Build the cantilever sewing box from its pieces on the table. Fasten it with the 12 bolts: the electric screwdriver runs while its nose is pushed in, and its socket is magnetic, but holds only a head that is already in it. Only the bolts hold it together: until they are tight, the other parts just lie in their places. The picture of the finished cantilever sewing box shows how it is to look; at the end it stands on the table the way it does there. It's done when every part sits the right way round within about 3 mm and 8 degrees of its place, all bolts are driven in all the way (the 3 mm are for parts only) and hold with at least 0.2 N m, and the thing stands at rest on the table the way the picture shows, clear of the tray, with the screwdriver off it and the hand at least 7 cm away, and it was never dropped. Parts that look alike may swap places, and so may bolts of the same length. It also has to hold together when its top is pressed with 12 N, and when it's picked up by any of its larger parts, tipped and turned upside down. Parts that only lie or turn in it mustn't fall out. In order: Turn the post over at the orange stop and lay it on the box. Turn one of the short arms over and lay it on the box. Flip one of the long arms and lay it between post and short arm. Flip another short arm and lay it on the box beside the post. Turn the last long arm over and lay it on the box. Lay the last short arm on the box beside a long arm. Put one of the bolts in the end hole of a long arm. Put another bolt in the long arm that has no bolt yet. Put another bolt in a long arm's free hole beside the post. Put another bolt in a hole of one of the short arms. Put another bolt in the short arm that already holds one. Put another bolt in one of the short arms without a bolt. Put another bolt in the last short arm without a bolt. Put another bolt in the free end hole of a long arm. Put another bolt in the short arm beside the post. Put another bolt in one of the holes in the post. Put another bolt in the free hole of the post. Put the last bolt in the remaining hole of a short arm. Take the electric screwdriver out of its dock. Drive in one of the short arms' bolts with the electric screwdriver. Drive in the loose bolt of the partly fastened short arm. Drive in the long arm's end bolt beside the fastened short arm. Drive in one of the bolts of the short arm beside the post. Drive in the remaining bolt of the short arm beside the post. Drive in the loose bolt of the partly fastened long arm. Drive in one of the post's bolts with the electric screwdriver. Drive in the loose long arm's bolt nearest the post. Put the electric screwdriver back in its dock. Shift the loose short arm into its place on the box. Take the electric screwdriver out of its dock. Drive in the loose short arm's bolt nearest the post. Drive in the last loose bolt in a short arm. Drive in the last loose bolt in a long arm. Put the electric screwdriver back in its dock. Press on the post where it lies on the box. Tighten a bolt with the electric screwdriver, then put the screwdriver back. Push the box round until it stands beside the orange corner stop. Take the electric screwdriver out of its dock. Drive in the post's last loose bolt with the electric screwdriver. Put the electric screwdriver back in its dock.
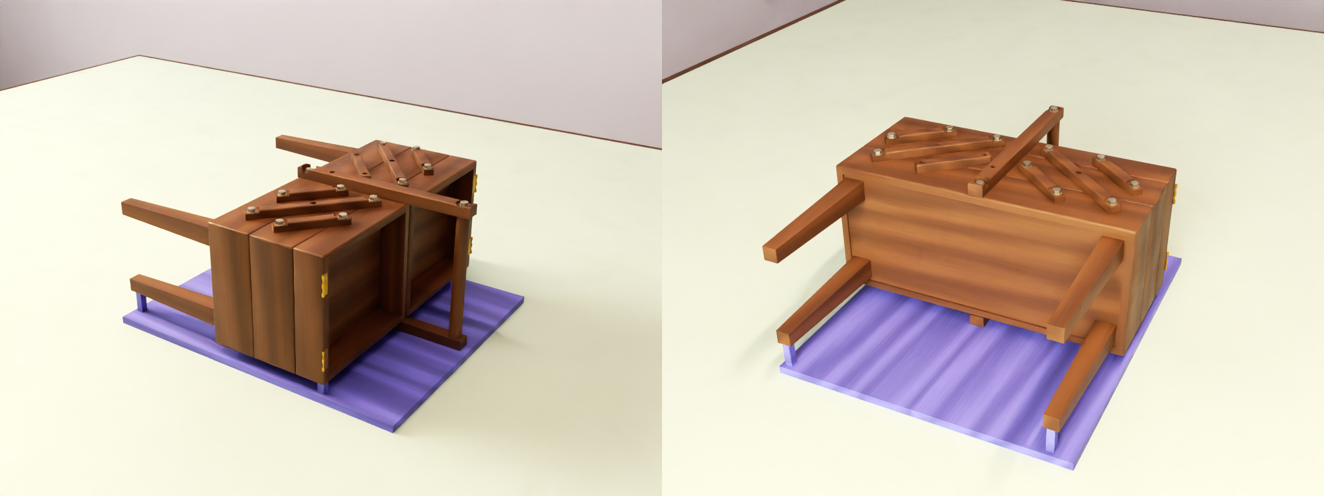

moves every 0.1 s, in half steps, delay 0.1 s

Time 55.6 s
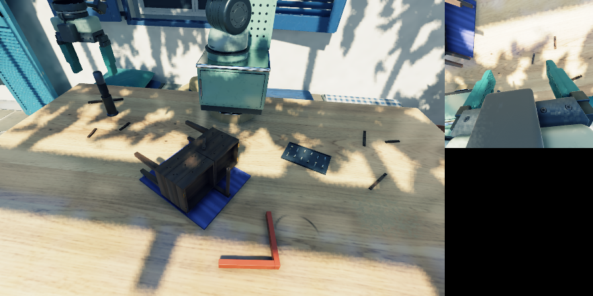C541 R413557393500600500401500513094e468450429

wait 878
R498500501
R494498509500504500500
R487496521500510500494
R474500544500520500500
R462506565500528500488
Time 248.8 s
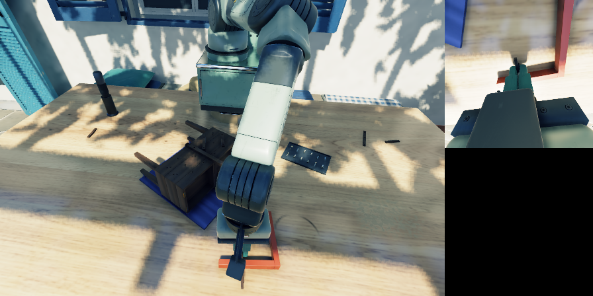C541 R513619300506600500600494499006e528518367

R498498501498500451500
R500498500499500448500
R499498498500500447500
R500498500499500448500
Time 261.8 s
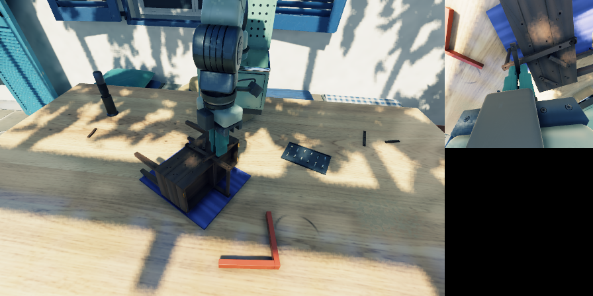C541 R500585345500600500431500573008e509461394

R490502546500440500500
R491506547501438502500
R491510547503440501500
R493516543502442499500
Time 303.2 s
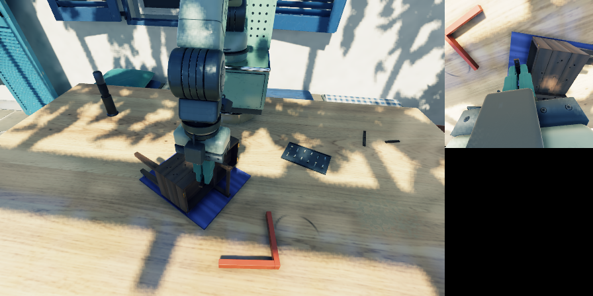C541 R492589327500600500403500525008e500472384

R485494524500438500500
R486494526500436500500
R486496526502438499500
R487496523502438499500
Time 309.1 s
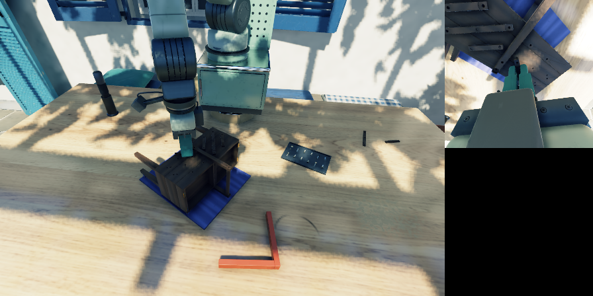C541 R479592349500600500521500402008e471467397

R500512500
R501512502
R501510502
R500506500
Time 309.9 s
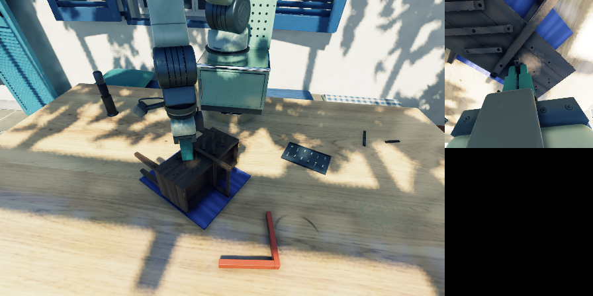C541 R479595349500600500521500402008e471469395

hold
R500502500
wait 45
R500502500500500500514
R500502500500500500507
hold
hold
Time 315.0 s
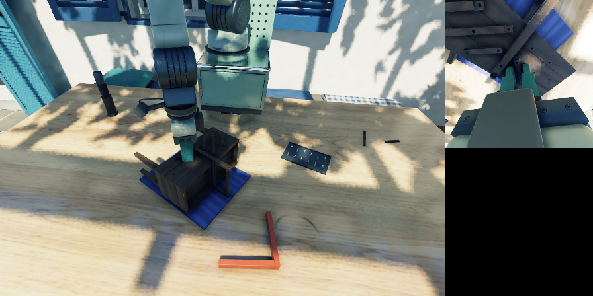C541 R479595349500600500521500402021e471469395

hold
R500498500
R500494500
R500490500
R503486501
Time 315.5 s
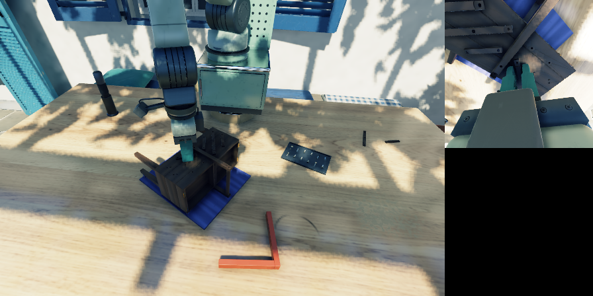C541 R479595349500600500521500402015e471469395

R507482503500504500500
R516480506500508500505
R539474515500516500500
R562472523500524500500
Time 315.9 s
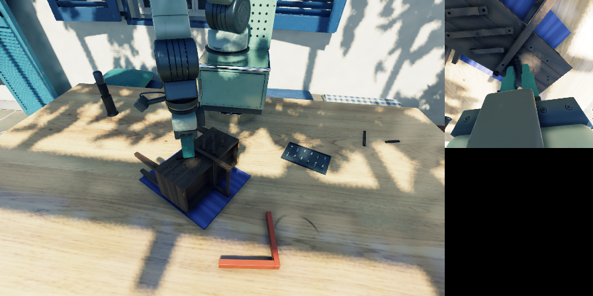C541 R481591350500600500518500402017e473466397

R581478530500534500500
R595488533500538500500
R598496535500540500500
R601502535500542500503
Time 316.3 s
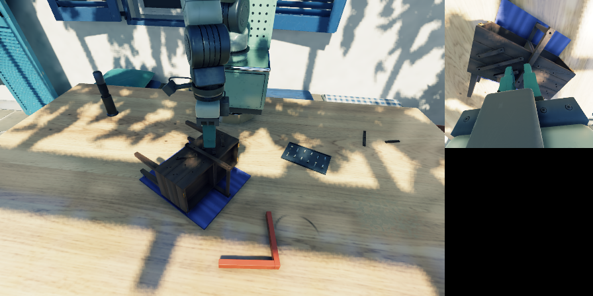C541 R496587356500600499497499400020e485460399

R601506535500542500500
R602508537500542500505
R602508537502542499500
R602510537502542499500
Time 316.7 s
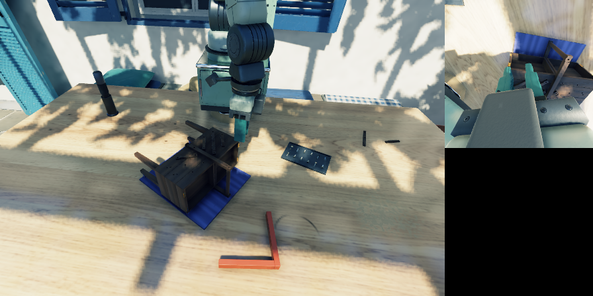C541 R517588363499600499468499405025e502457399

R601512535500542500500
R600512537500540500504
R600514537500540500500
R601514535500540500500
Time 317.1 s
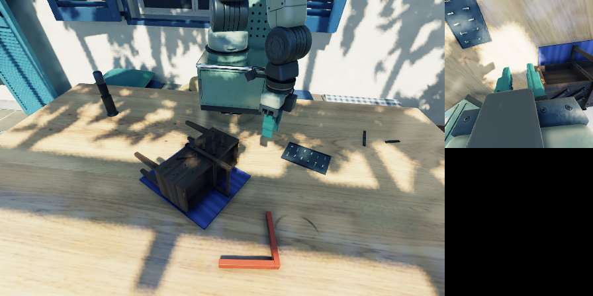C541 R538590371499600500441499419029e520457400

R598514535500540500500
R598514535502542499503
R602516537501542497500
R603516539499542498500
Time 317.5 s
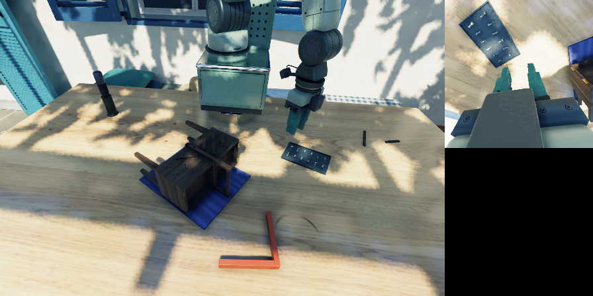C541 R559593378499600500420499439032e537460404

R601516538500540500500
R601516535500540500504
R598518535499540498500
R602518537499540498500
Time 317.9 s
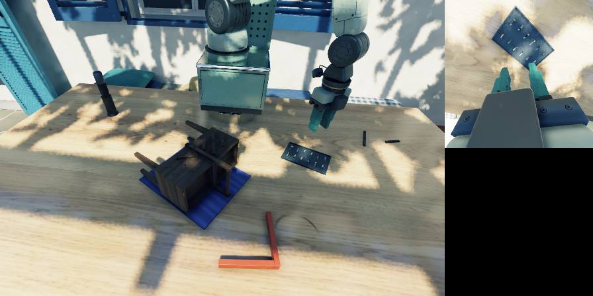C541 R580596386500600500406500465036e554465411

R602520537500540500500
R600520537500540500504
R597522536500540500500
R597524533499540498500e562546550
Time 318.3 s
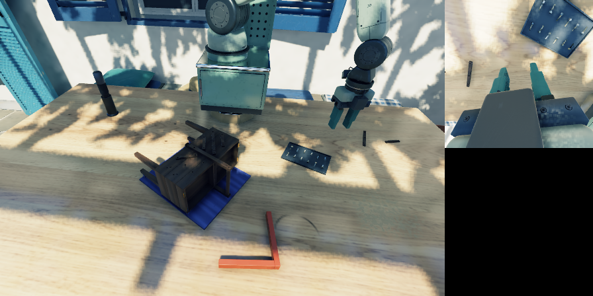C541 R601600394500600500400500494040e568472421

R601526535501540497500
R598528535499540498503
R592530532500538500500
R583534531500534500500
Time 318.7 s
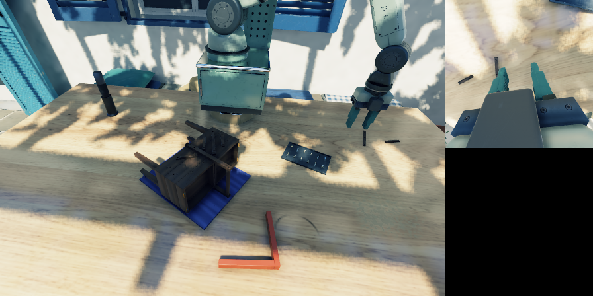C541 R621606401500600500403500523043e581482431

R567536525499528498500
R552534520499522498500
R534526511499514498500
R519518507502508499504
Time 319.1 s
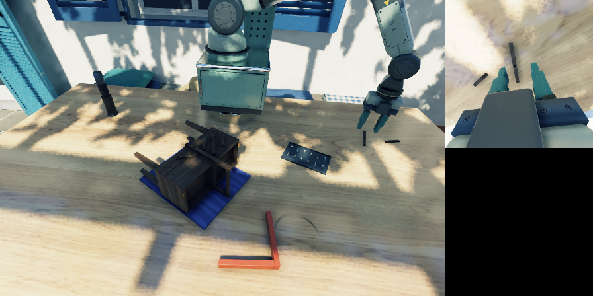C541 R636613407500600500410500543043e589495437

R508508502
R503504501500500500497
R500500500
hold
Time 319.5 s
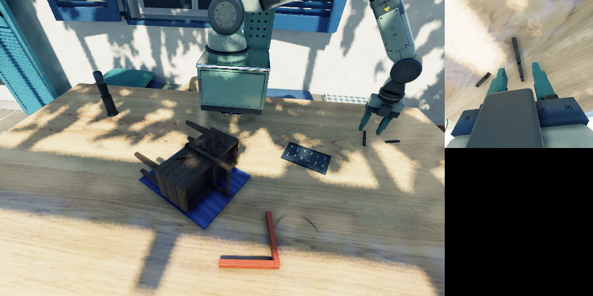C541 R638615408500600500411500546047e590498437

hold
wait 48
R500500500500500500495
R498504497
R494510492500500500482
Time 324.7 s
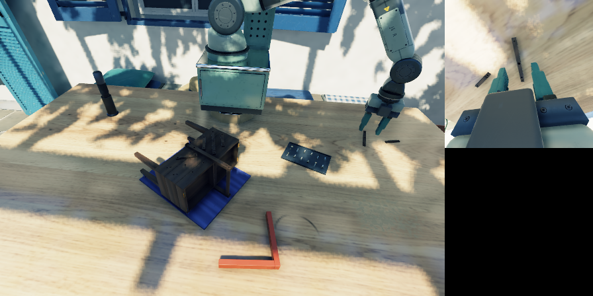C541 R638615408500600500411500546043e590498438

R492518484
R487526477500500500493
R487530477
R490530485
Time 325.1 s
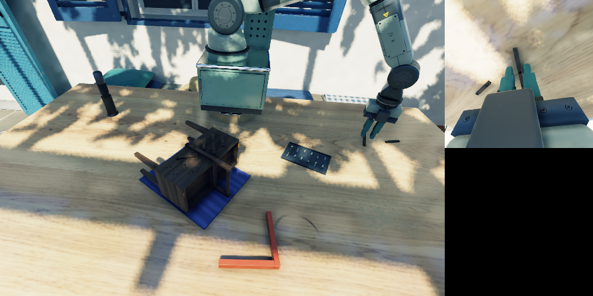C541 R636619404500600500411500546019e590500435

R495524489
R499516496
R502510499
R500504500500500500481
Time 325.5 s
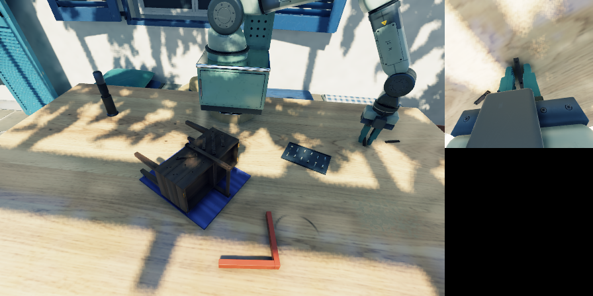C541 R635624403500600500411500546019e591504433

R500502500
R500500500
hold
hold
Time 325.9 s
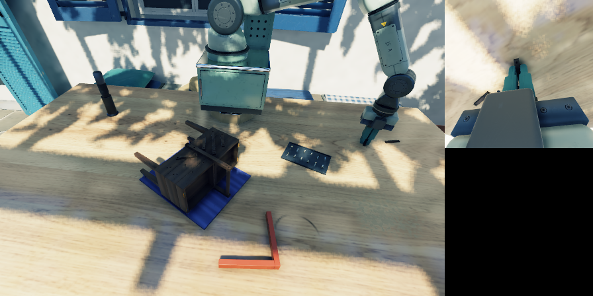C541 R635624403500600500411500546008e591504432

R494494494500504500500
R484486487502510503500
R465476470504522507500
R445472455508534512500
R429472442512544514500
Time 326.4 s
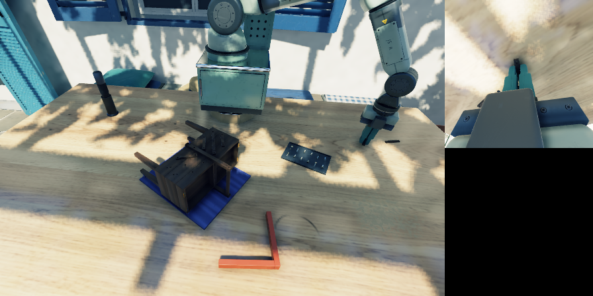C541 R632622400498600502415497552008e590502431

R424478438513548515500
R419482434515550514500
R418484432516552513500
R421486433517550510500
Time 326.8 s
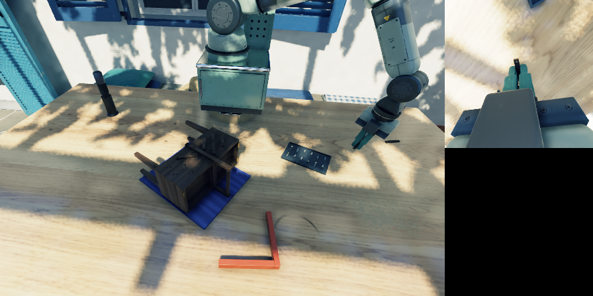C541 R617617387490599512438484577008e585499421

R421488433518550509500
R425490435519548507500
R423490436519548507500
R420492436519550504500
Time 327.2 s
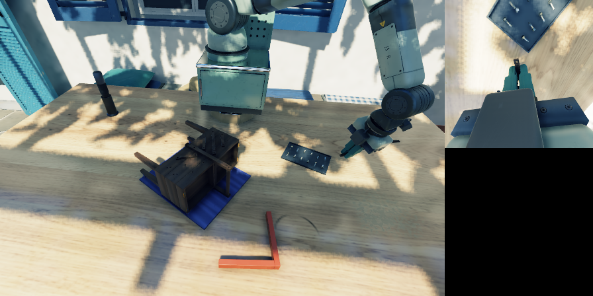C541 R601614373491595528469470590008e577500406

R420492436518548502500
R420492436520548501500
R423492436519548499500e438524433
R424494438519548497500
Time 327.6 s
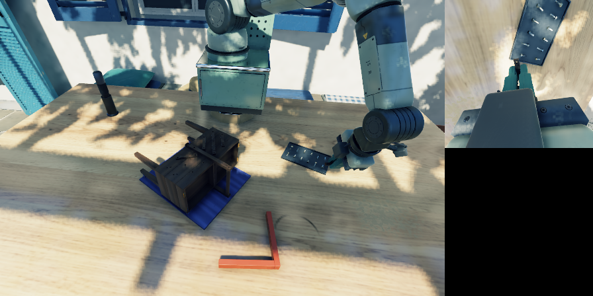C541 R584612359502590543503457590008e566503391

R423494436518548495500
R421496433518550495500
R424498433517548493500
R425500435518548490500
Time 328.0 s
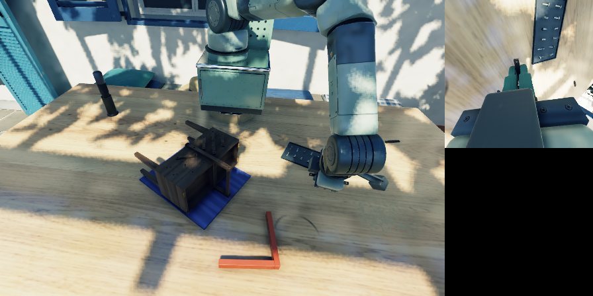C541 R568611346521584551531445578008e550509377

R426498437517550489500
R422496434515550487500
R425498435513548487500
R418500432512552485500
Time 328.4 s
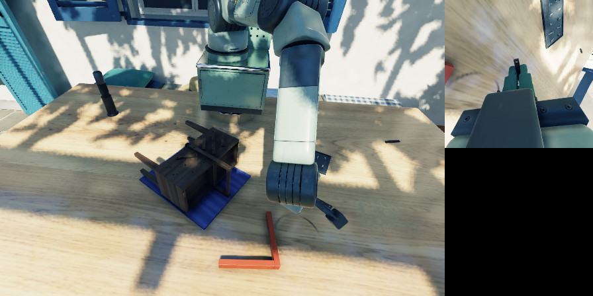C541 R553610333544575549550434556008e531516368

R422500434510552483500
R418502432509552482500
R421506433508550480500
R419510434507552481500
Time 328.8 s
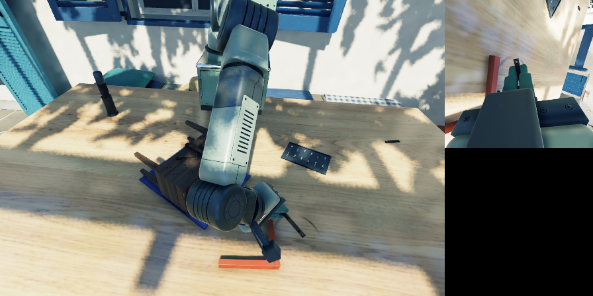C541 R536610318568565534558424530008e510525363

R419510434505552482500
R432512442503544483500
R439518449502538484500
R462518465499526488500
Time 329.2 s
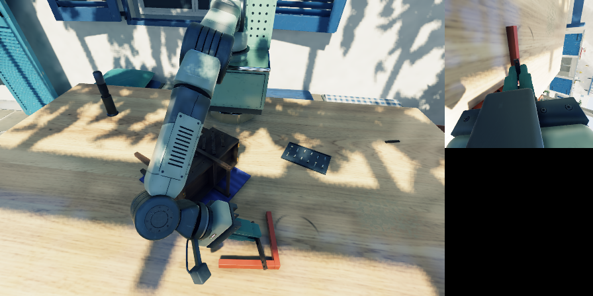C541 R520612305583554510554416506008e491537364

R477516480498516494500
R492510491
R496506498500502500500
hold
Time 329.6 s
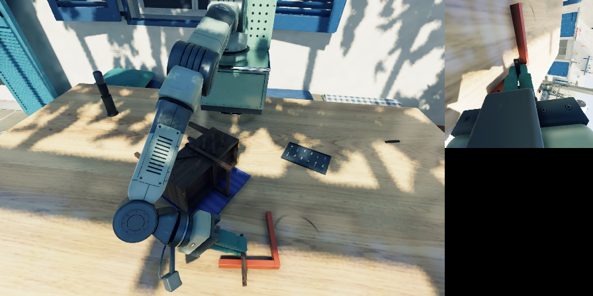C541 R514615300587549499549413500008e485544367

hold
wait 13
R500502500
R500506500
R500510500
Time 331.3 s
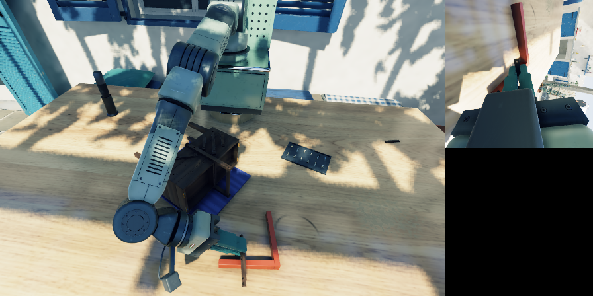C541 R514616300587549499549413500008e485544367

R500512500
R501512502
R500510500
hold
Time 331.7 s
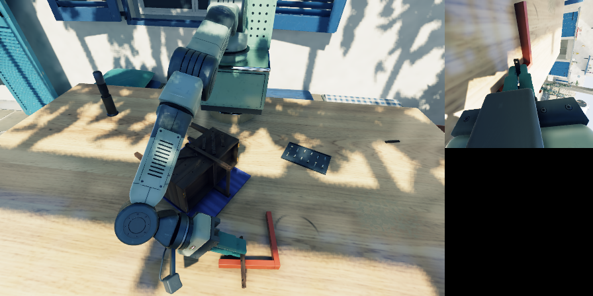C541 R514618300587549499549413500008e485547367

R500502500500500500515
hold
hold
hold
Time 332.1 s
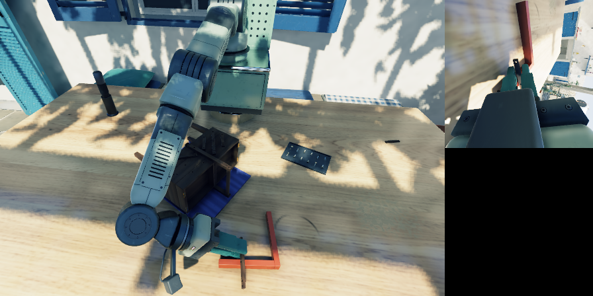C541 R514618300587549499549413500020e485548367

R500500500499500503500
R500500500500500510500
R499500498500500522500
R499502498502500535500e553424481
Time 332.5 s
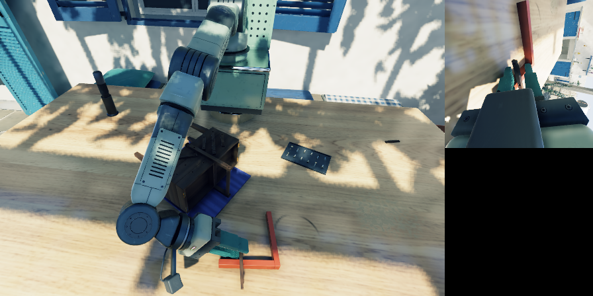C541 R514619300586552499552414500023e486546367

R499502498501500545500
R500500500501500552500
R498500501501500555500
R498502501501500555500
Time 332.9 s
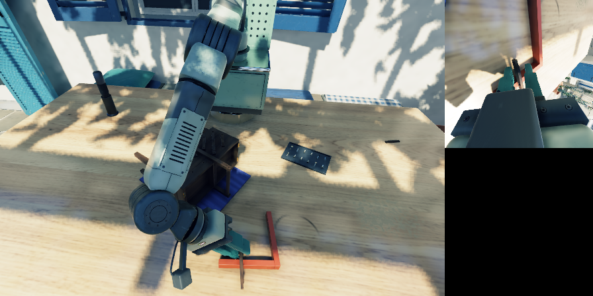C541 R514619300567574499574433499023e498529363

R497502499503500554500
R497502499503500554500
R498502501500500553500
R500502500500500550500
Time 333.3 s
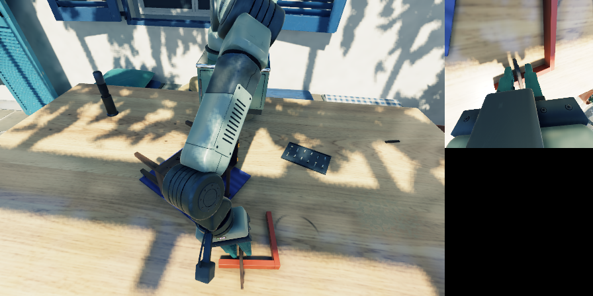C541 R513619300534594500594466499023e517520364

R500502500501500545500
R500502500501500533500
R500502500502500521477
R499502498501500509500
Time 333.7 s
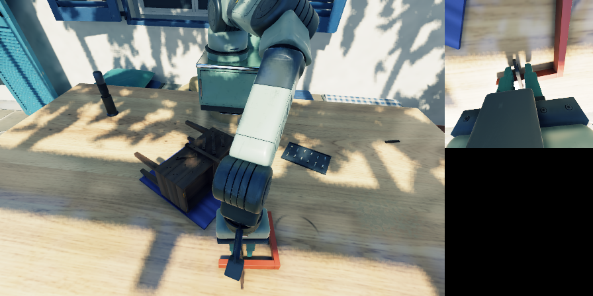C541 R513620300504600500600496499023e532520368

R500502500
hold
hold
hold
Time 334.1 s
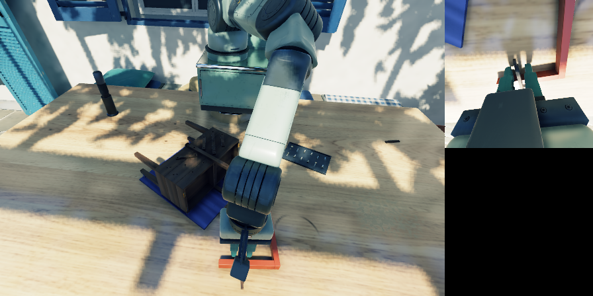C541 R513620300500600500600500499023e533521368

hold
hold
R500500500501500497500
R500498500499500491500
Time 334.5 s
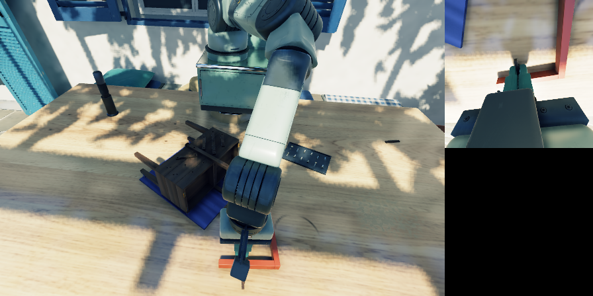C541 R513620300500600500600500499006e533521368

R500498500498500479500
R500498500499500467500
R498498501500500457500e427496484
R498496501500500450500
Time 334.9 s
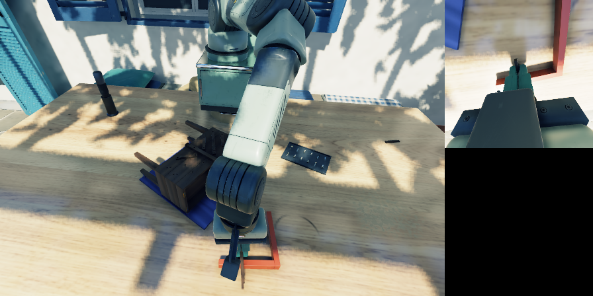C541 R513620300514599500599486499006e527519366

R500498500499500445500
R500498500499500448500
R497498499499500448500
R499500498498500451500
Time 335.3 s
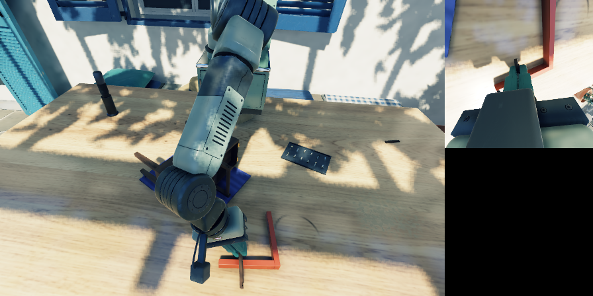C541 R513619300548588499588452499006e509522364

R498500501499500455500
R500500500499500462500
R498500501499500469500
R498502501500500478500
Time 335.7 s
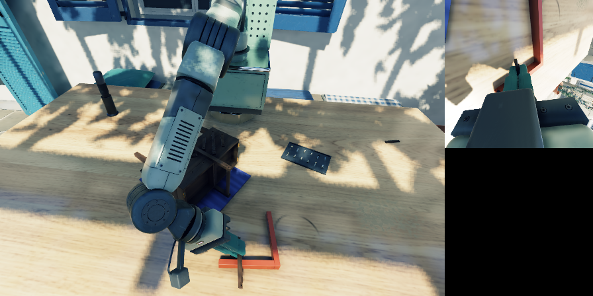C541 R513619300572569499569428500006e494532364

R498500501500500490516
R500500500
hold
hold
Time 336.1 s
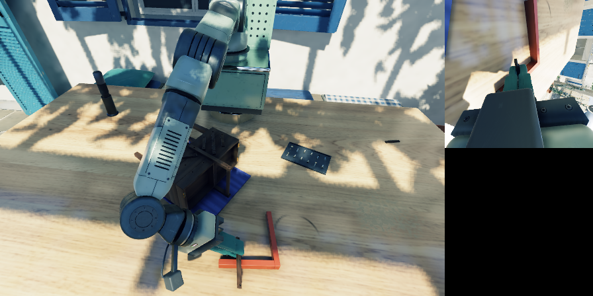C541 R512619300579562499562421500011e490538365

hold
hold
R500500500499500503500
R500500500500500510500
R500500500500500522504
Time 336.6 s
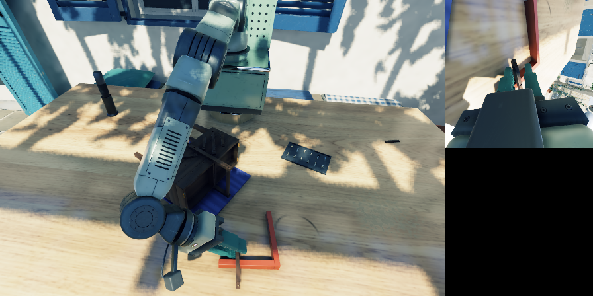C541 R512619300578562499562422500022e490538365

R497500499501500538500
R496500501501500548500
R496498501501500552500e593436498
R497496502502500557500
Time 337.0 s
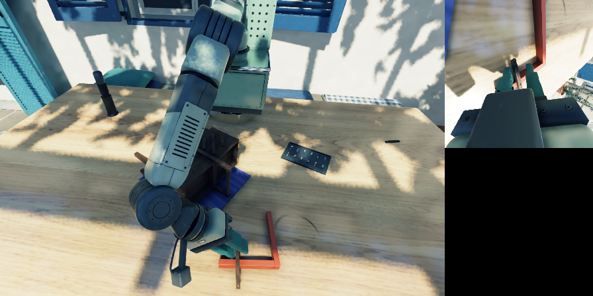C541 R512619300562578499578438499026e499527363

R498494501501500559500
R497492499502500557500
R498492494501500552500
R498492487501500545504
